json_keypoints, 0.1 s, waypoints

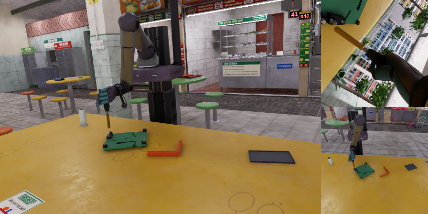R 516 -88 201, 72 -69 -9, 68 73 -6, 0, tips 35 64 103, 20 38 67, 5 37 67, -10 34 61, -23 34 58. Base. Camera 1481 742 421, -88 -42 -22, -41 91 -8
{"arm": {"points": [429.6, -5.8, 211.4, 509.3, -95.5, 201.3, 523.0, -80.9, 200.2], "thumb": [34.7, 63.8, 102.6], "index": [20.2, 38.3, 67.0], "middle": [5.4, 37.4, 66.5], "ring": [-9.5, 34.3, 61.3], "little": [-22.6, 33.6, 57.7]}, "base": [0.0, 0.0, 0.000]}

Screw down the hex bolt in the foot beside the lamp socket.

{"arm": {"points": [429.5, -7.7, 207.4, 509.0, -97.3, 195.3, 522.6, -82.8, 193.7], "thumb": [34.0, 64.6, 102.2], "index": [21.0, 45.4, 58.7], "middle": [5.2, 44.9, 59.2], "ring": [-10.5, 43.5, 54.1], "little": [-22.6, 39.6, 49.7]}, "base": [-0.1, 0.1, 0.000]}
